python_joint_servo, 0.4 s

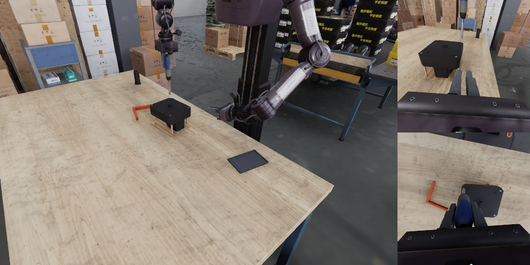R joints 107 42 -129 121 -60 -3 -31, 375 -181 1048, -1 0 -100, -26 97 0, 30. L joints -9 32 -21 75 -62 27 162, 312 87 896, 17 -96 -23, -99 -17 -1, 9. Torso joints 920. Base. Camera 962 785 1394, -53 -64 -55, -78 63 1
right.servo_j([1.871, 0.735, -2.259, 2.118, -1.048, -0.045, -0.540])
right.gripper.move(0.030)
left.servo_j([-0.163, 0.554, -0.363, 1.307, -1.087, 0.476, 2.832])
left.gripper.move(0.009)
torso.move(0.920)
base.move(0.000, 0.000, 0.000)

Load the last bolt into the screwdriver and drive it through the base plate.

right.servo_j([1.872, 0.735, -2.258, 2.119, -1.049, -0.044, -0.539])
right.gripper.move(0.000)
left.servo_j([-0.170, 0.594, -0.392, 1.447, -0.978, 0.245, 2.745])
left.gripper.move(0.011)
